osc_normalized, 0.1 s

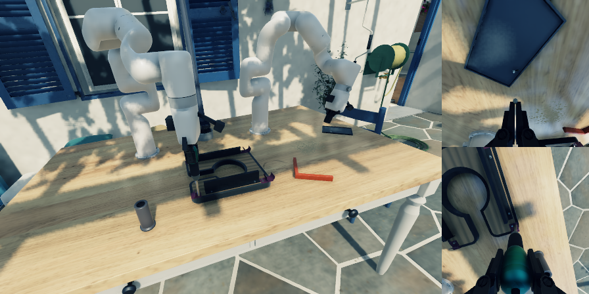R 529 -138 200, 0 0 -100, 94 -34 0, 36. L 252 641 86, 0 -34 -94, 99 -15 5, 2. Camera 1072 -183 487, -86 22 -46, 29 95 -8

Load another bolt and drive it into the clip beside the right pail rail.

[0.000, 0.000, 0.000, 0.000, 0.000, 0.000, 1.00, 0.083, -0.068, 0.060, -0.003, -0.039, -0.120, 1.00]
